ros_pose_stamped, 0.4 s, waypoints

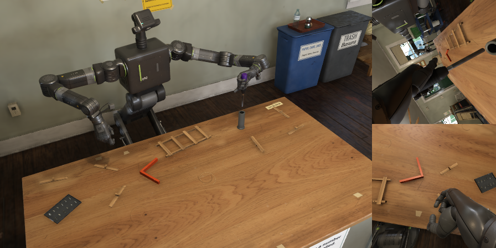R 308 -371 922, -31 48 -82, 80 -34 -49, 10, tips 17 29 106, 18 65 108, 7 44 74, -10 40 66, -22 39 59. L 533 339 1050, 73 -60 -34, 65 76 6, 0, tips 63 -97 79, 21 -40 87, 6 -33 77, -10 -30 69, -29 -47 76. Base. Camera 1680 -773 2001, -68 43 -59, 56 83 -5
right_pose: {position: {x: 0.3075, y: -0.3706, z: 0.9217}, orientation: {x: -0.817, y: -0.494, z: 0.008, w: 0.297}}
right_gripper: {position: 0.0101}
right_thumb: {thumb_x: 0.0172, thumb_y: 0.0291, thumb_z: 0.1061}
right_index: {index_x: 0.0178, index_y: 0.0647, index_z: 0.1076}
right_middle: {middle_x: 0.0065, middle_y: 0.0438, middle_z: 0.0739}
right_ring: {ring_x: -0.0098, ring_y: 0.0402, ring_z: 0.0659}
right_little: {little_x: -0.0217, little_y: 0.0393, little_z: 0.0593}
left_pose: {position: {x: 0.5330, y: 0.3390, z: 1.0497}, orientation: {x: 0.299, y: 0.762, z: -0.177, w: 0.546}}
left_gripper: {position: 0.0000}
left_thumb: {thumb_x: 0.0628, thumb_y: -0.0974, thumb_z: 0.0786}
left_index: {index_x: 0.0211, index_y: -0.0401, index_z: 0.0866}
left_middle: {middle_x: 0.0057, middle_y: -0.0326, middle_z: 0.0765}
left_ring: {ring_x: -0.0104, ring_y: -0.0297, ring_z: 0.0688}
left_little: {little_x: -0.0289, little_y: -0.0466, little_z: 0.0761}
base: {forward: 0.0000, left: 0.0000, turn_left: 0.000}

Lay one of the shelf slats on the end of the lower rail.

right_pose: {position: {x: 0.2908, y: -0.4377, z: 0.9147}, orientation: {x: -0.893, y: -0.355, z: 0.026, w: 0.275}}
right_thumb: {thumb_x: 0.0172, thumb_y: 0.0295, thumb_z: 0.1064}
right_middle: {middle_x: 0.0065, middle_y: 0.0439, middle_z: 0.0740}
right_ring: {ring_x: -0.0098, ring_y: 0.0402, ring_z: 0.0661}
right_little: {little_x: -0.0215, little_y: 0.0393, little_z: 0.0594}
left_pose: {position: {x: 0.5328, y: 0.3388, z: 1.0503}, orientation: {x: 0.299, y: 0.764, z: -0.177, w: 0.544}}
left_thumb: {thumb_x: 0.0642, thumb_y: -0.0960, thumb_z: 0.0798}
left_index: {index_x: 0.0211, index_y: -0.0398, index_z: 0.0830}
left_middle: {middle_x: 0.0047, middle_y: -0.0336, middle_z: 0.0715}
left_ring: {ring_x: -0.0114, ring_y: -0.0311, ring_z: 0.0654}
left_little: {little_x: -0.0289, little_y: -0.0462, little_z: 0.0752}
base: {forward: -0.0001, left: -0.0002, turn_left: 0.000}
